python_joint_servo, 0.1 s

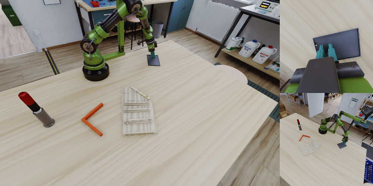R joints -54 44 45 108 -84 49 76, 51 468 19, 20 27 -94, 81 -59 0, 17. Camera 703 -203 584, -50 44 -74, 59 80 8
arm.servo_j([-0.948, 0.773, 0.778, 1.884, -1.465, 0.858, 1.328])
arm.gripper.move(0.017)

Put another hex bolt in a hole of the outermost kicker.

arm.gripper.move(0.012)
